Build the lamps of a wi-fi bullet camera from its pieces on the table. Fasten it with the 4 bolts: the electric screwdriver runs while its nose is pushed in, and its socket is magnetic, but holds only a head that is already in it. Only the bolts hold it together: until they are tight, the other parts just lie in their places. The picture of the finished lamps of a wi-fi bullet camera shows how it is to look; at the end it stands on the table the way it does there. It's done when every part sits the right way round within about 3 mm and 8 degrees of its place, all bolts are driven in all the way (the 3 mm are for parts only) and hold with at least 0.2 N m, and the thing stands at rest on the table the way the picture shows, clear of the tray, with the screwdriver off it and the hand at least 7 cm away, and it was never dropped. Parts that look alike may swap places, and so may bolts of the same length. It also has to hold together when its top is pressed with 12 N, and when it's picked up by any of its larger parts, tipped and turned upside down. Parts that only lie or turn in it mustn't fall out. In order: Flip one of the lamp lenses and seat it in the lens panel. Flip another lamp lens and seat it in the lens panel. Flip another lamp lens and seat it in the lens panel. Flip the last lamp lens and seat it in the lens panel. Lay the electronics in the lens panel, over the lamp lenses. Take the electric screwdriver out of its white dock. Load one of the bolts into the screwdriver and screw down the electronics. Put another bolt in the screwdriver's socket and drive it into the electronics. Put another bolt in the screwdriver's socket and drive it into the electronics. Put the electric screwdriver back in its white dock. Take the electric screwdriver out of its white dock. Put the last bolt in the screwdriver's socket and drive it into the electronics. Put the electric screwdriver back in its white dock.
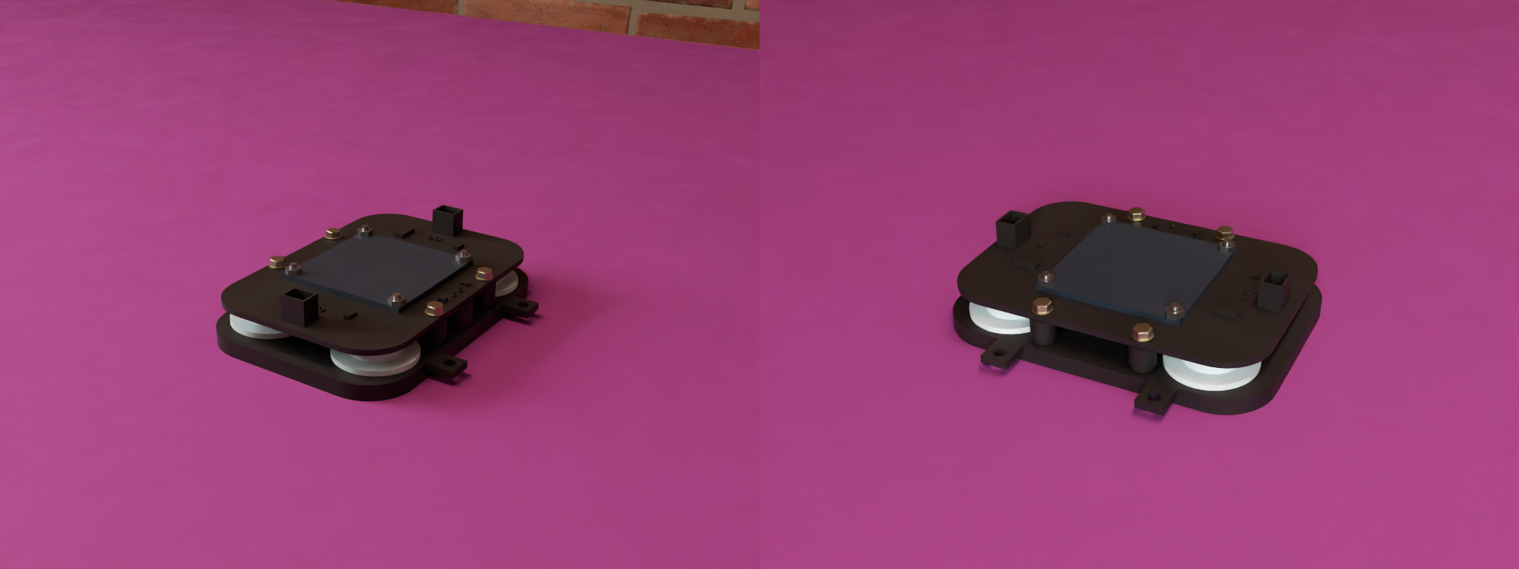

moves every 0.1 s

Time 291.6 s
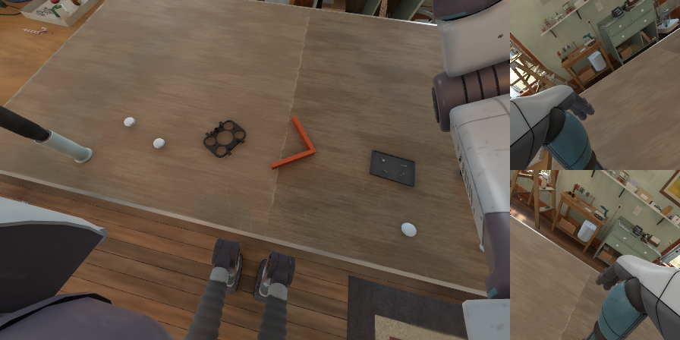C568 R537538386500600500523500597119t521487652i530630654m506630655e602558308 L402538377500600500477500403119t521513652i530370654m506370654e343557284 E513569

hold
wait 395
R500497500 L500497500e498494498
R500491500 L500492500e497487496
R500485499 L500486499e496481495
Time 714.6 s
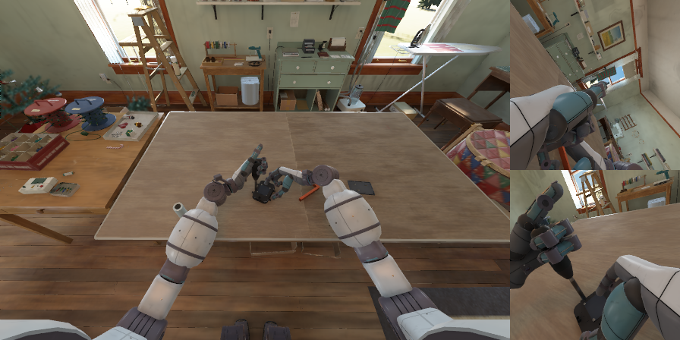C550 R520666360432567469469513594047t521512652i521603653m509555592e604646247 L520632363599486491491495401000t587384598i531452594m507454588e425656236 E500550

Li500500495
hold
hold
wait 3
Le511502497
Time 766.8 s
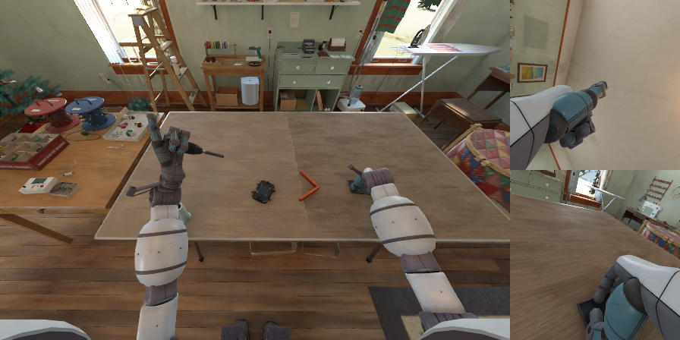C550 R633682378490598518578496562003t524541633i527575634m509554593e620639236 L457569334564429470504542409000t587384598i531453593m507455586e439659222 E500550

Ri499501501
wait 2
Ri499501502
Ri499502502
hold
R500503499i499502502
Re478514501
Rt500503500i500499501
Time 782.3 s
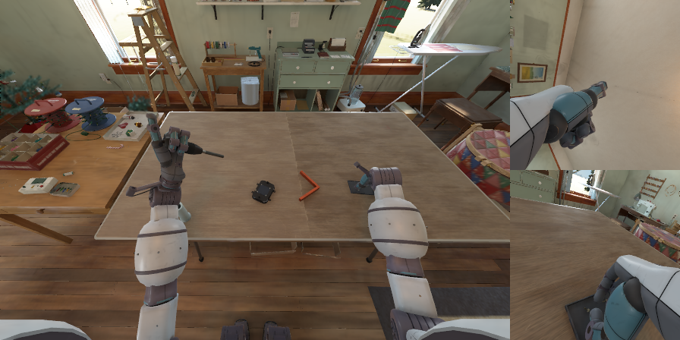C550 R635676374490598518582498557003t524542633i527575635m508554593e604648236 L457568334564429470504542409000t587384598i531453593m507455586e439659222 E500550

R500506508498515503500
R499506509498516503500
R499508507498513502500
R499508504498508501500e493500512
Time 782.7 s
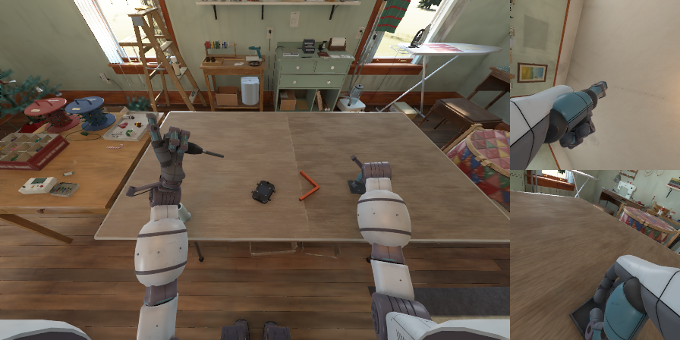C550 R635679377489598517592503538003t524542633i527575635m508554593e596649245 L457568334564429470504541409000t587384598i531453593m507455586e439659222 E500550

R500506502499504500500
R501504500
R500502500
hold
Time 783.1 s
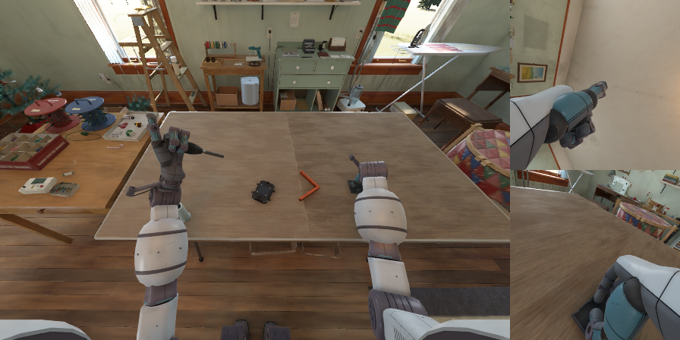C550 R634681377490598517594504535003t524542633i527575635m508554593e595649246 L457568334564429470504541409000t587384598i531453593m507455586e439659222 E500550

hold
hold
hold
R500501499
R499504499
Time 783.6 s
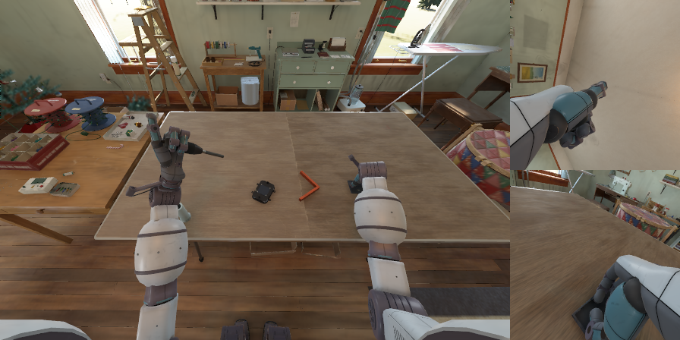C550 R634681377490598517594504535003t524542633i527575635m508554593e595649246 L457568334564429470504541409000t587384598i531453593m507455586e439659222 E500550

R498505499
R498504499
R499504500
R500503500i499500500
hold
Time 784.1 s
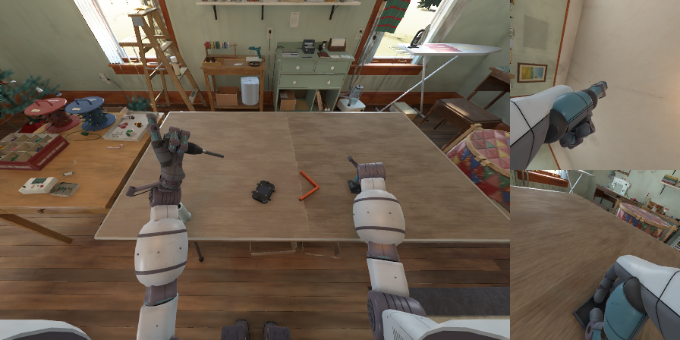C550 R634682377490598517594503535003t524542633i527575635m508554593e595650246 L457568334564429470504541409000t587384598i531453593m507455586e439659222 E500550

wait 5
Ri500500501
hold
hold
Rt500502499i500498499m500500499
Rt500504499i500496498m500500496
Rt501505499i501496498
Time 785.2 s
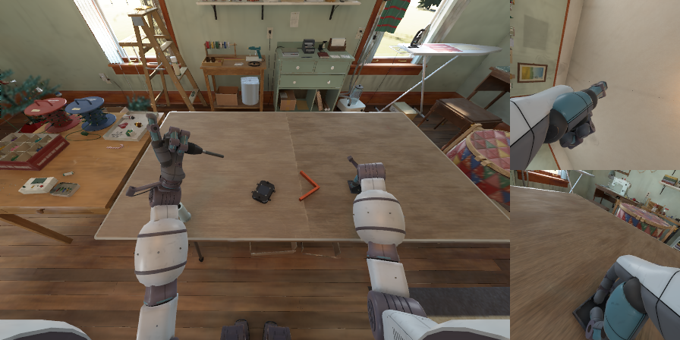C550 R634682377490598517594503535000t524544632i527573634m508554590e595650246 L457568334564429470504541409000t587384598i531453593m507455586e439659222 E500550

Rt500504499m500500496
R499502500i500498499m500500496
Rt500502500i500498500m500500496
Rt500501500m500500496
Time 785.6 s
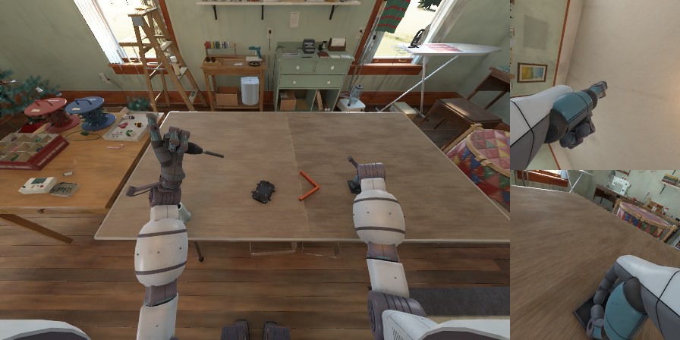C550 R634683377490598517594503535000t525547632i527570633m508554585e595650246 L457568334564429470504542409000t587384598i531453593m507455586e439659222 E500550

R500502500t500501500m500500496
Rt500502499i500498500m500500496
Rm500500496
Rt500502500i500498500m500501497
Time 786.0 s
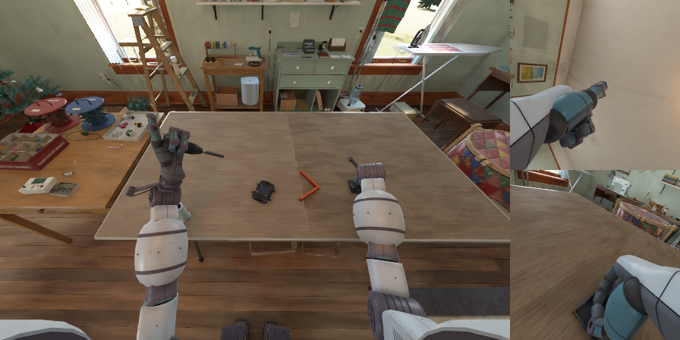C550 R634683377490598517594503535000t525549631i528568633m508554580e595650246 L457568334564429470504542409000t587384598i531453593m507455586e439659222 E500550

R499502501
Rt500502500m500501499
Ri500498500
hold
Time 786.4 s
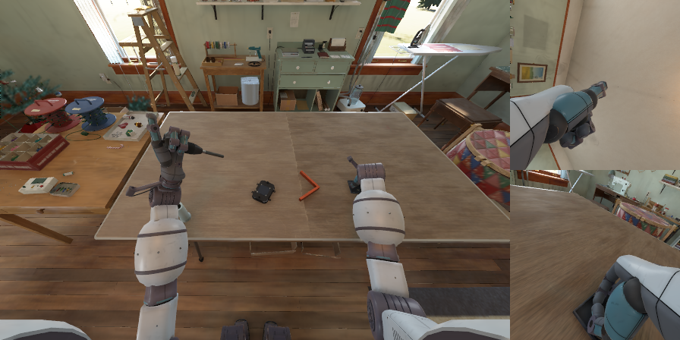C550 R634683377490598517594503535000t525550631i528567633m508555579e595650246 L457568334564429470504542409000t587384598i531453593m507455586e439659222 E500550

R500503501i500499500m500500501
Ri500499500
Rt500501500
Rm500500502
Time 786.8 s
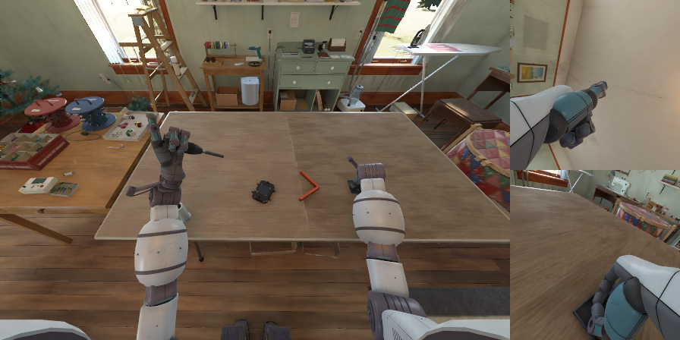C550 R634683377490598517594503535000t524550632i528567634m508555580e595650246 L457568334564429470504542409000t587384598i531453593m507455586e439659222 E500550

Rm500500503
hold
Re436513520
hold
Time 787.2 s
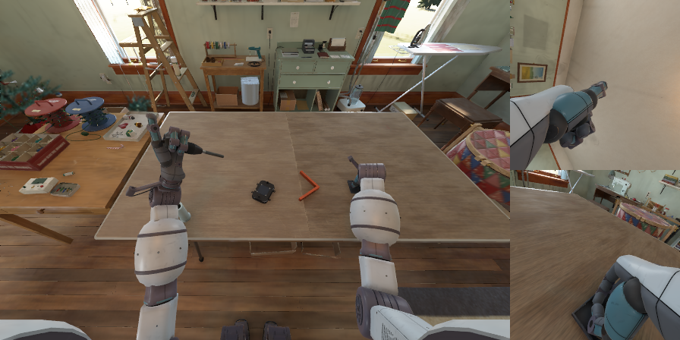C550 R634683378489598518594504535000t524550632i528567634m508555582e587651248 L457568334564429470504542409000t587384598i531453593m507455586e439659222 E500550

R497502500m500499501e469506510
R499501500e504500499
R501498500e514498497
R501495500
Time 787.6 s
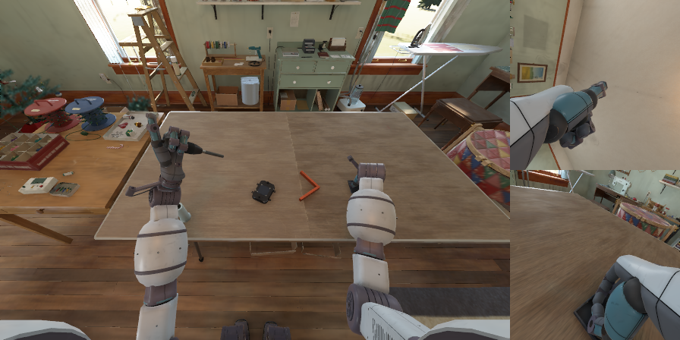C550 R634682377490598517594503535000t524550632i528567634m508554583e582652249 L457568334564429470504542409000t587384598i531453593m507455586e439659222 E500550

R501494500e508497499
R499496500
R500498500
hold
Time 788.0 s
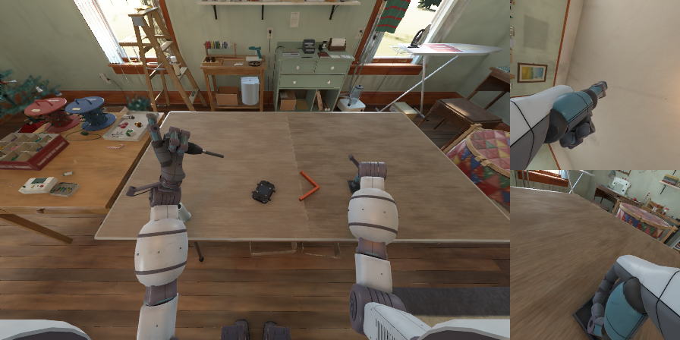C550 R634681377490598517594504535000t524550632i528567634m508554583e585652249 L457569334564429470504541409000t587384598i531453593m507455586e439659222 E500550

hold
hold
hold
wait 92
R500499500
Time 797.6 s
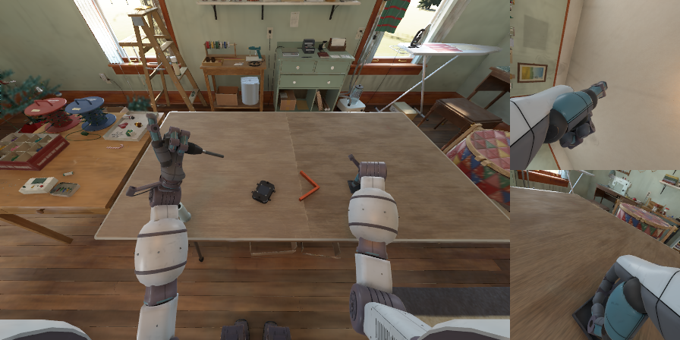C550 R634681377490598517594504535000t524550632i528567634m508554583e585652249 L457568334564429470504541409000t587384598i531453593m507455586e439659222 E500550

R500497500
R500492500
R499487500
R496480500500499498500
